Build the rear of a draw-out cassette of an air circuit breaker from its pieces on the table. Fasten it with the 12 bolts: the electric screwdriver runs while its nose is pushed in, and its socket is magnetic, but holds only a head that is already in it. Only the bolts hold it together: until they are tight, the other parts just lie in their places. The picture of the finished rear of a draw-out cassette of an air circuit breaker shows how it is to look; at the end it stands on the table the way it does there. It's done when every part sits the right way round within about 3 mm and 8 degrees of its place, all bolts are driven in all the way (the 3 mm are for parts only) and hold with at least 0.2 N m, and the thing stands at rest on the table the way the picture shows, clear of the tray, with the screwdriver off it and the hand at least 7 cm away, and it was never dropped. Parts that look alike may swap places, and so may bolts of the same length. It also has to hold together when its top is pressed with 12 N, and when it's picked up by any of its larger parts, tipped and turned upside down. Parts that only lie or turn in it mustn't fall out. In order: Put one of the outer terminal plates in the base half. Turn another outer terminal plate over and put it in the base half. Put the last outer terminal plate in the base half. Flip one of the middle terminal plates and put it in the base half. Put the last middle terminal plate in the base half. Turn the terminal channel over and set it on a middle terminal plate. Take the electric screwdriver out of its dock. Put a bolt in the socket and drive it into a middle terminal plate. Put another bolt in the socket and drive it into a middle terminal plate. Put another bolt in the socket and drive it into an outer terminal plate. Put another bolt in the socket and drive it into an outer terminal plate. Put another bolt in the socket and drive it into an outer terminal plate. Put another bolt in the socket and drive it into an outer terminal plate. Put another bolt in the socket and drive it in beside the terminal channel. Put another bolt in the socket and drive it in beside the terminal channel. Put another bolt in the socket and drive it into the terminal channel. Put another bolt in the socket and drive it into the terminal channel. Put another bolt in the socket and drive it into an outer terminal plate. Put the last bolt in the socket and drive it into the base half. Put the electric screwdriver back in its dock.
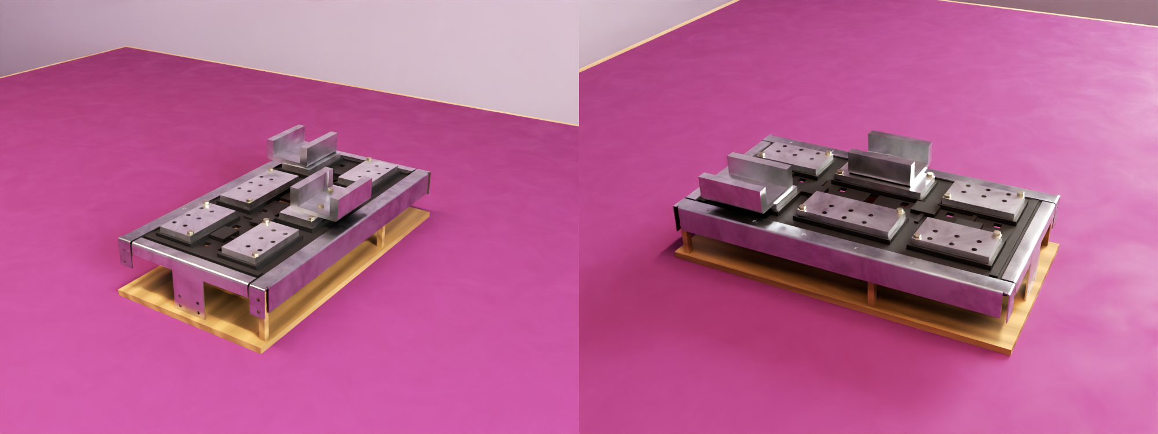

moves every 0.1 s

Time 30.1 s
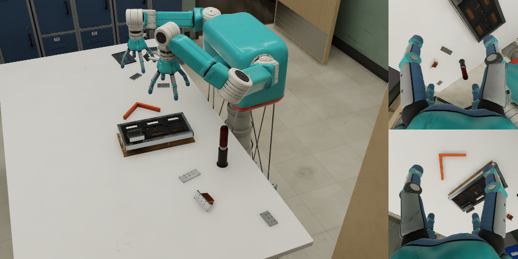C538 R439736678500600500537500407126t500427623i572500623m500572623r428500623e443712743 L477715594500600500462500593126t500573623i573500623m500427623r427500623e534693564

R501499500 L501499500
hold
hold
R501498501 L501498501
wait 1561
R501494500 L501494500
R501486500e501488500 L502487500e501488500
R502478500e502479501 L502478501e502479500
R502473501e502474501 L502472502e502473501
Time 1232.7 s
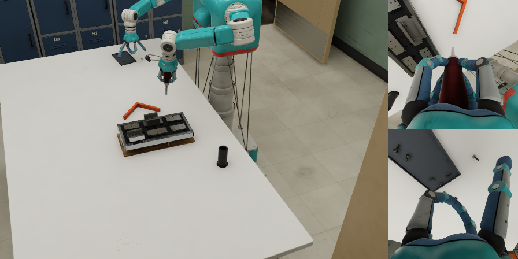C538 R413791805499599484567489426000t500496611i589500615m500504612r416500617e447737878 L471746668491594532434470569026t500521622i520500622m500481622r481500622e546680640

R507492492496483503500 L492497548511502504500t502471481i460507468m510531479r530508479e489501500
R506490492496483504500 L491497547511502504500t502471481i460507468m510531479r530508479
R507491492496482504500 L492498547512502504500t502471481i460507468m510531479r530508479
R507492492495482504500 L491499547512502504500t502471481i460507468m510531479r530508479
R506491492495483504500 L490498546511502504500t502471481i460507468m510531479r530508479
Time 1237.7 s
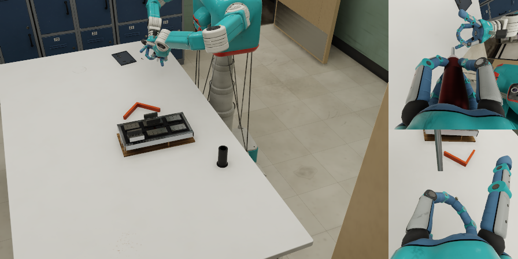C538 R446774757498556417416544532000t500496611i589500615m500504612r416500617e445736873 L459749725483570570447434553026t500521622i520500622m500481622r481500622e521690644

R506499492496490515500 Lt502471481i460507468m510531479r530508479
R506499491496491516500 Lt502471481i460507468m510531479r530508479
R507499491496491515500 Lt502471481i460507468m510531479r530508479
R507499492496491515500 Lt502471481i460507468m510531479r530508479
R507498492496491516500 Lt502471481i460507468m510531479r530508479
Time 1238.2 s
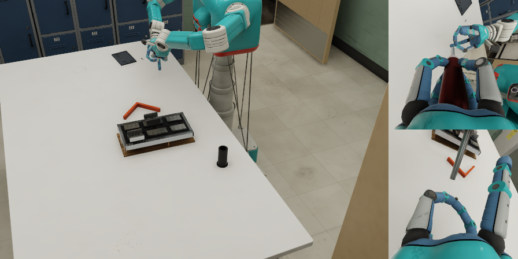C538 R449774752498549413403519513000t500496611i589500615m500504612r416500617e445738870 L459749725483570570447434553026t500521622i520500622m500481622r481500622e521690644

R507498492496492514500 Lt502471481i460507468m510531479r530508479
R506498493496493512500e503508496 Lt502471481i460507468m510531479r530508479
R504498495497495510500 Lt502471481i460507468m510531479r530508479
R503498497498497507500e503507498 Lt502471481i460507468m510531479r530508479
R502498498499498503500e503505499 Lt502471481i460507468m510531479r530508479
